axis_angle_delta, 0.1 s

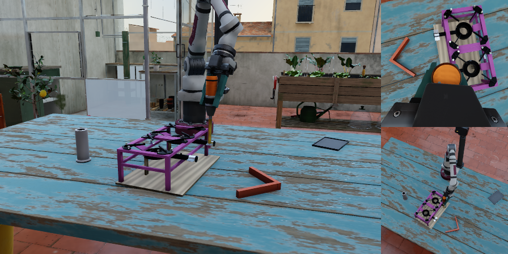R 417 151 206, 41 -18 -89, -38 -93 1, 35. Camera 1343 339 364, -94 -25 -24, -26 97 1

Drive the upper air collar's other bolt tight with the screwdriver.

position: 0.0 0.0 -0.3; rotation: 0.93 0.36 -0.05 0.4; gripper: 2.5
